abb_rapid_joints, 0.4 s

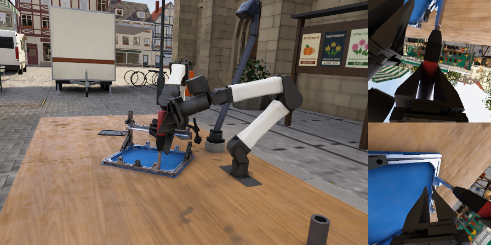R joints 60 27 91 27 98 82, 304 157 70, 41 41 -82, 30 79 54, 13. L joints 19 -42 146 9 89 -2, 348 201 167, 87 -31 -38, 34 94 2, 31. Camera 655 1112 408, -39 -90 -21, -92 39 5
T_ROB_R: MoveAbsJ [59.8,26.6,91.4,27.5,98.3,81.9], vmax, fine, tool0;
T_ROB_R: g_MoveTo 13.4;
T_ROB_L: MoveAbsJ [18.9,-41.9,145.7,8.8,89.3,-1.5], vmax, fine, tool0;
T_ROB_L: g_MoveTo 31.0;

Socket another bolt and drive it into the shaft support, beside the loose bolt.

T_ROB_L: MoveAbsJ [18.9,-41.9,146.1,8.4,89.3,-1.6], vmax, fine, tool0;
T_ROB_L: g_MoveTo 21.0;
